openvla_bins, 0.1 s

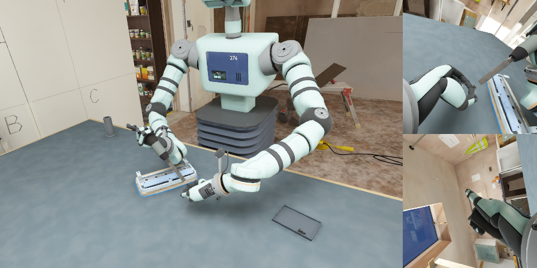R -158 -29 710, 14 -68 -72, -80 35 -48, 0, tips 61 77 65, 17 31 73, 4 23 62. L -38 162 744, -40 5 92, 75 -56 36, 0, tips 15 -34 90, 16 -45 91, 5 -38 53. Base. Camera 549, -4 -90 -44

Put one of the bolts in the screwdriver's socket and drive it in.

128 128 128 128 128 128 0 128 128 128 128 128 128 128 128 128 128 128 128 128 128 128 0 128 128 128 128 128 128 128 128 128 128 128 128
